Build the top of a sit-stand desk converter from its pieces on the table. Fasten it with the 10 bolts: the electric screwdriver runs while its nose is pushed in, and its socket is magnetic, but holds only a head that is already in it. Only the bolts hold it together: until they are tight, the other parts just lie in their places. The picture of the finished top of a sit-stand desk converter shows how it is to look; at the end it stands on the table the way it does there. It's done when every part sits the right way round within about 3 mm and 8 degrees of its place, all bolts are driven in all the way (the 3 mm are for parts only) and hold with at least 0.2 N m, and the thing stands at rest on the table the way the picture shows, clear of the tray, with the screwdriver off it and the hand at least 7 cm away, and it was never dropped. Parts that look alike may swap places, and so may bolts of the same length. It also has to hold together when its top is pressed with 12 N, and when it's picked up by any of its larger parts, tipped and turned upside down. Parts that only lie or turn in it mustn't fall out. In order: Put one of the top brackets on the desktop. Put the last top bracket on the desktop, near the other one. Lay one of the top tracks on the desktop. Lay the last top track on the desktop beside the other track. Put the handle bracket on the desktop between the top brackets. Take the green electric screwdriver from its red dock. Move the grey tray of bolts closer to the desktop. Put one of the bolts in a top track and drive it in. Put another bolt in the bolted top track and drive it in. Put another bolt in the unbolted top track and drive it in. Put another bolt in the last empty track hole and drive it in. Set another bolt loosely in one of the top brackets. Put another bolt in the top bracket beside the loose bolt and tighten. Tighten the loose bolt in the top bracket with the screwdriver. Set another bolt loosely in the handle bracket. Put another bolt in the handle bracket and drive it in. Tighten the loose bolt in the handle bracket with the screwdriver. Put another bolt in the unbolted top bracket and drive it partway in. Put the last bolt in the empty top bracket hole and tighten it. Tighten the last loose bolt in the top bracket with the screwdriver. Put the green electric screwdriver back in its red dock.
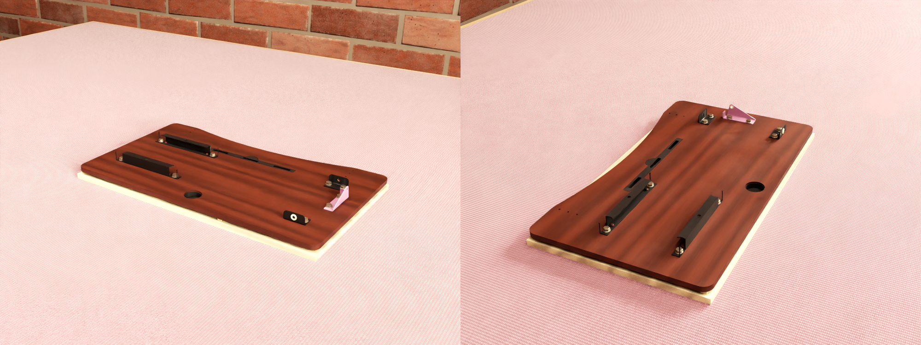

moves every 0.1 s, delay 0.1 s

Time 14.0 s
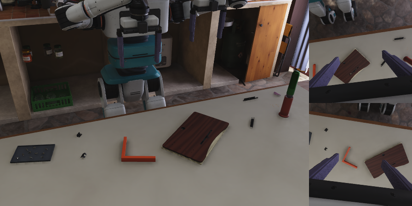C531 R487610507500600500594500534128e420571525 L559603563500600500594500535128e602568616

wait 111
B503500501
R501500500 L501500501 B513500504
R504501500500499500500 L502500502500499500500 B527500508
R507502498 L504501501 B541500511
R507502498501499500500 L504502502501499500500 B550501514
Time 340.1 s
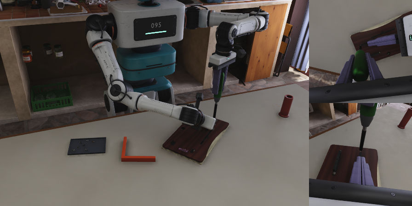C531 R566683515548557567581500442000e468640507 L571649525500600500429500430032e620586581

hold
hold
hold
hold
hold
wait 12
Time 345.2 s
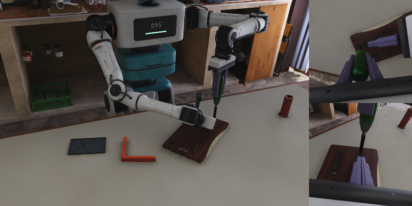C531 R566683515548557566581500442000e468640507 L571652525500600500429500430032e620588581

L500502500
L500502500
L500504500
L500505500
L500505500
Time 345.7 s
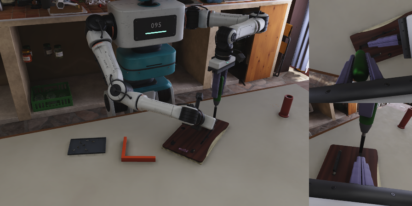C531 R566683515548557566581500442000e468640507 L571653525500600500429500430032e620588581

L500505499
L500505500
L501505500
hold
hold
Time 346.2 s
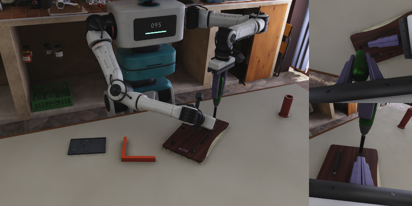C531 R566683515548557566581499442000e468640507 L571654525500600500429500430032e620589581

hold
hold
hold
hold
hold
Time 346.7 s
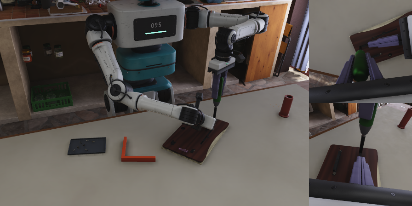C531 R566683515548557566581499442000e468640507 L571654525500600500429500430032e620589581

hold
hold
hold
hold
hold
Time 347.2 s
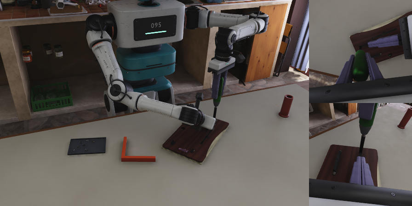C531 R566683515548557566581500442000e468640507 L571654525500600500429500430032e620589581

hold
hold
hold
hold
hold
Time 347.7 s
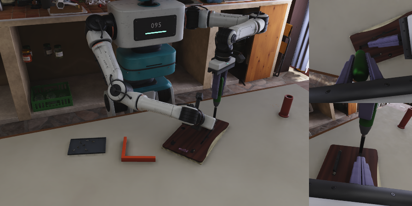C531 R566683515548557566581500442000e468640507 L571654525500600500429500430032e620589581

hold
hold
L500503500
hold
hold
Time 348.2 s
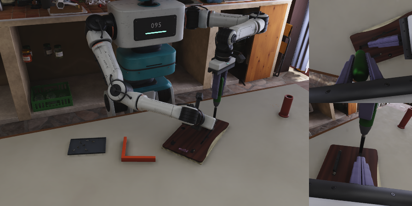C531 R566683515548557566581500442000e468640507 L571654525500600500429500430032e620589581

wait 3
L500502500
L500501500
L500500500
L500499500
L500499500
L500499500
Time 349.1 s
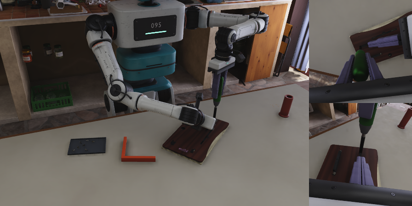C531 R566683515548557566581500442000e468640507 L571654525500600500429500430032e620589581

L500498500
hold
hold
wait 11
L500497500
L500496500
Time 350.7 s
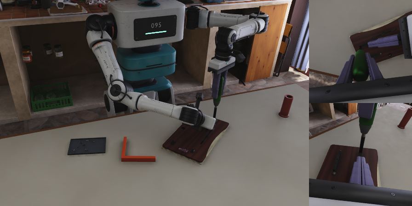C531 R566683515548557567581500442000e468640507 L571654525500600500429500430032e621589581

L500493500
L500492500
R500501500 L499490499
R499498499 L497487496
R497491496 L494485491e495490489
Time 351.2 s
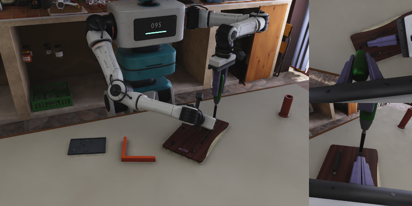C531 R566682515548558566581500442000e468640506 L571650524500600500429500430032e620587580

R494485493501501501500e496498497 L490483485
R488483490502503504500 L485482480
R481485489503507508509 L482482477
R472488488506512514500 L483484478
R463494489509517519500 L486487482
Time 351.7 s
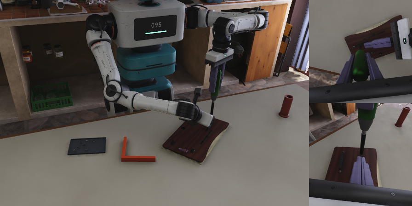C531 R559675510548560564575510435001e459640503 L563641514500600500429500430032e613581568

R457499491511522524500 L490491487
R452502492512526527500 L494495492
R451503492512528528500e457506500
R451504492513528527500 L500498499
R451504492513529526500 L500499500
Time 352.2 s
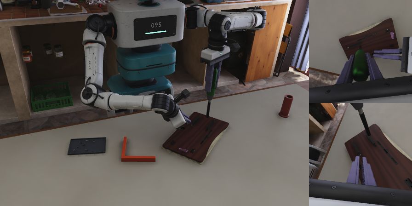C531 R533675506546569556524551417008e435644502 L559638509500600500429500430032e610580564

R451504491512530526500
R452504492512531525500
R452504492512532524500
R452504492511533523500
R452504492511533522500e461490511
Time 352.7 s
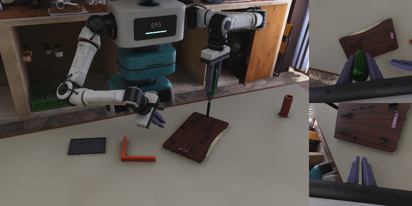C531 R506677501542578546450562440008e410640506 L559638509500600500429500430032e610580564

R451504491511533521500
R451503491510534521500
R451503491510535520500
R452503491509536518500
R452504491509536517500
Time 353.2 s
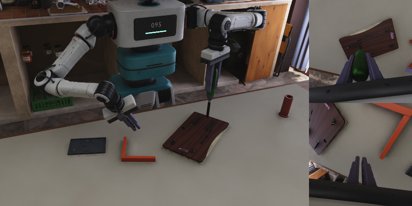C531 R479679497538586535408540501008e388629514 L559638509500600500429500430032e610580564

R451504491509536517500
R450504491508537516500
R452504492507537514500
R457506493506533512500
R465508494505527510500
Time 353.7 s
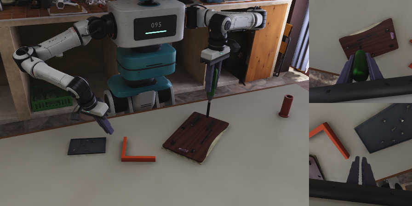C531 R452681492533592523426509567008e371603523 L559638509500600500429500430032e610580564

R475510495504519507500
R484510496502512504500
R492508498501506502500
R497506500
hold
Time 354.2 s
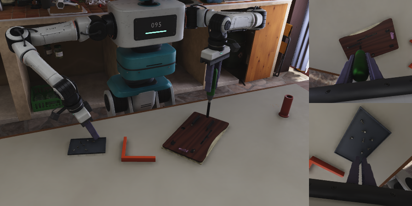C531 R442686491530593520446500584008e369594523 L559638509500600500429500430032e610580564

hold
hold
hold
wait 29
R500501500500501500500
R500501500500502500500
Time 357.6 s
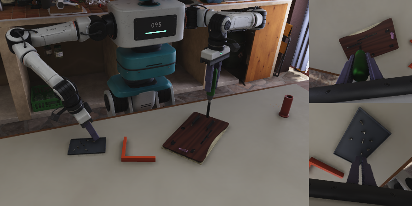C531 R442686491530593520446499584008e369595523 L559638509500600500429500430032e610580564

R500502500500502500500
R500503500500503500500
R501505500499503500500
R501505500499502500500
R500504500
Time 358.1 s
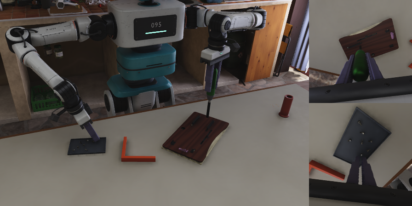C531 R442688491531594517450500587008e369595523 L559638509500600500429500430032e610580564

R499504500
hold
R500502501
hold
hold
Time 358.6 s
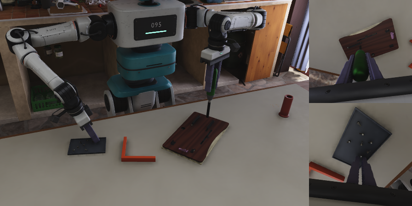C531 R442690491531594517451500587008e369595524 L559638509500600500429500430032e610580564

R500501500
hold
hold
hold
hold
R500501500500501500497
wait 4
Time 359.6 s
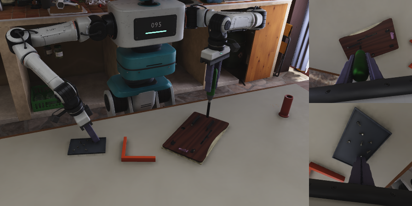C531 R442690491531594517451500587002e369595524 L559638509500600500429500430032e610580564

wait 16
R500501500500500500497
R500500500
R500498500
R500493500
R501487500500499500500
R506483501499495498500
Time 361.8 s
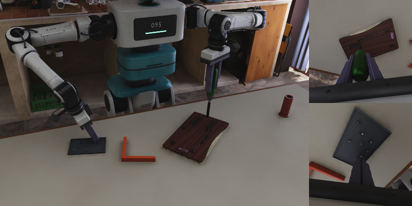C531 R442688491531594517451500587002e369594523 L559638509500600500429500430032e610580564

R513482502498490496500
R525485503495482493500
R536490505492474489500
R544494506490469486500
R550498506488466485500
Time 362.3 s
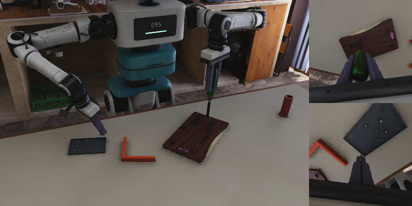C531 R455680492537591520426516566002e372608523 L559638509500600500429500430032e610580564

R553500506486464484500
R553500506484464483500
R552500507483465483500
R552500507483466483500
R552501507482467482500
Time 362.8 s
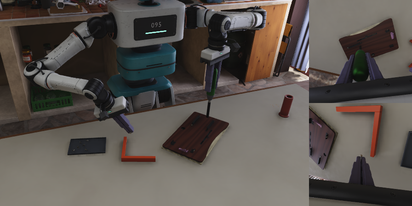C531 R484680495548584524414551497002e389633516 L559637509500600500429500430032e610580564

R552501507481467481500
R552500507480468481500
R551500507479469481500
R551500507478469480500
R552500507477470480500
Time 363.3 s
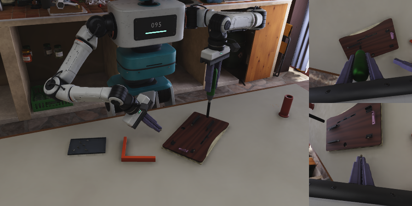C531 R511680498559576528452560437002e404642512 L559638509500600500429500430032e610580564

R552500507476472479500
R551499507475472479500
R550499507475474480500e536510500
R548500507477477481500
R542500508481481484500
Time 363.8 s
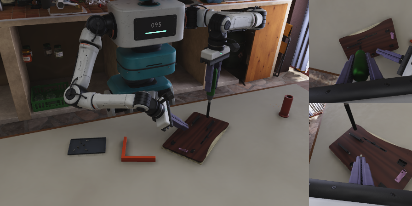C531 R539680502569565531516528405002e425649509 L559637509500600500429500430032e610580564

R535499508485487488500
R527498507491493493500
R519498506496497497500
R512498504
R507498502
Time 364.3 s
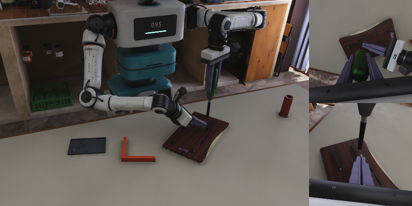C531 R558680506573560533541500409002e438650509 L559638509500600500429500430032e610580564

R503499501500500500500
hold
hold
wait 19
L500499499
L501500498
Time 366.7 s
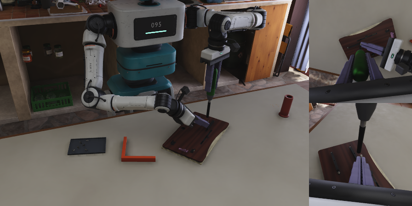C531 R560679506573560533541500409002e440650509 L559638509500600500429500430032e610580564

L502502498
L502503497
L501503497
L501503497
L501503498
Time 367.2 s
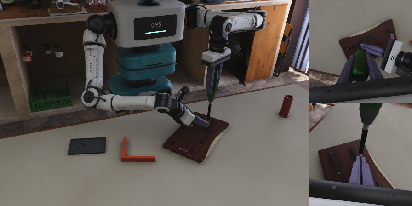C531 R560679506573560533541500409002e440650509 L560639508500600500429500430032e610581563

L501503499
L500502499
L500501500
hold
L500500500
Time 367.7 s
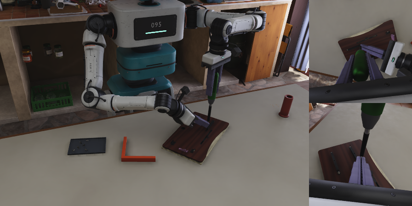C531 R560679506573560533541500409002e440650509 L561641507500600500429500430032e610582563

L500500500
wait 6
R500499500
hold
hold
hold
hold
hold
L499499500
hold
hold
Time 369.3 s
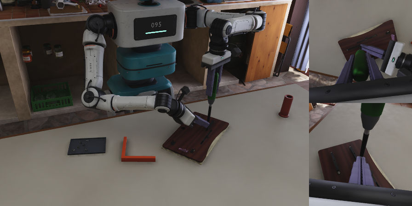C531 R560679506573560533541500409002e440650509 L560641507500600500429500430032e610582563

hold
hold
L499500500
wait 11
L500500500500501500500
L500500500500505500500
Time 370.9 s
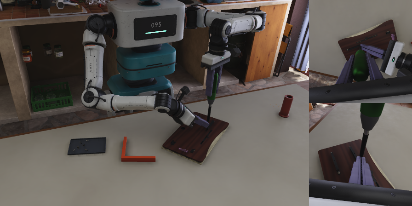C531 R560679506573560533541500409002e440650509 L560641507500600500428500430032e610582563

L500500500500511500500
L500499500499520500500
L500500500499528501500
L500500500500532501500
R500500501 L500499500500532500500
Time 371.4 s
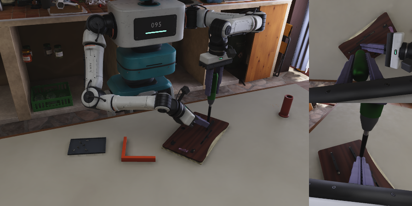C531 R560679506573560533541500409001e440650509 L560642507500600500408500460032e610583563

L500499500499521500500
L500499500499505500500
L500499499500486501500
L500499499500470500500
L500499500499462500500e500494502
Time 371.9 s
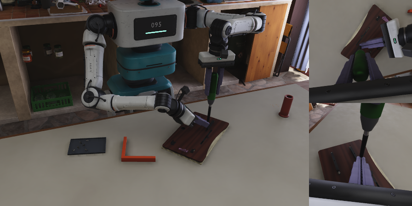C531 R560679507573560533541500409002e440650509 L561642507500600500403500474032e610583563

L500499500499458500500
L500499499499456500500
L500499499499457500500
L499499500500460500500
L500499500500466500500
